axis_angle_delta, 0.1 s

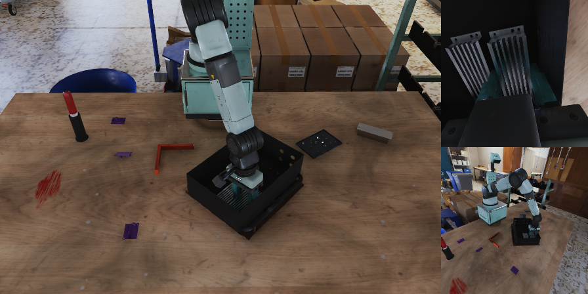R 500 79 68, 4 5 -100, 69 72 6, 46. Camera 1176 1 897, -74 1 -67, 1 100 0

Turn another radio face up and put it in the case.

position: 0.0 0.0 -0.8; rotation: 0.14 -0.99 -0.01 0.1; gripper: 3.6
